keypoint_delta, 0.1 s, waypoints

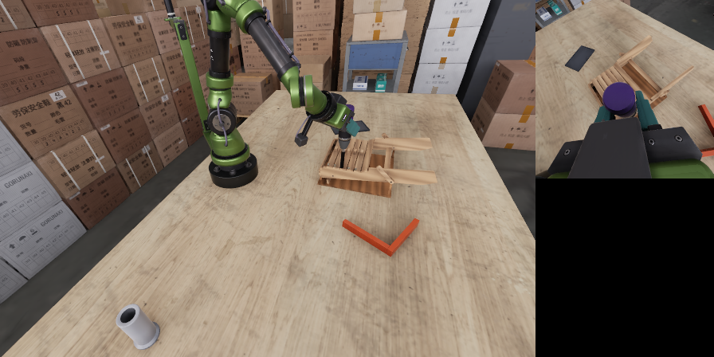R 185 309 613, 60 65 47, 61 1 -79, 38. Camera 504, -6 60 80, 100 10 0

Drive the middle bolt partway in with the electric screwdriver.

R501501501521503469474502529
